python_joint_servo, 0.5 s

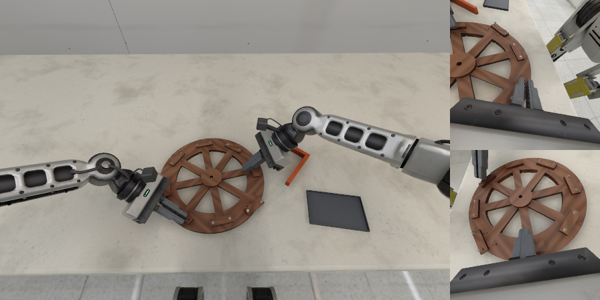R joints 53 36 -78 79 105 -58 -77, 430 -65 38, -16 65 -74, 97 23 0, 0. L joints 47 57 -89 103 -63 47 -92, 286 112 35, -27 -73 -63, -94 35 0, 6. Torso joints 436. Base. Head 0 53. Camera 114 0 540, 60 0 -80, 0 -100 0
right.servo_j([0.923, 0.621, -1.368, 1.387, 1.830, -1.014, -1.345])
right.gripper.move(0.000)
left.servo_j([0.825, 0.987, -1.553, 1.803, -1.101, 0.829, -1.614])
left.gripper.move(0.006)
torso.move(0.436)
base.move(0.000, 0.000, 0.000)
head.move(0.001, 0.925)

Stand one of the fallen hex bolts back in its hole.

left.servo_j([0.847, 0.963, -1.560, 1.803, -1.115, 0.912, -1.647])
left.gripper.move(0.000)
head.move(0.000, 0.925)
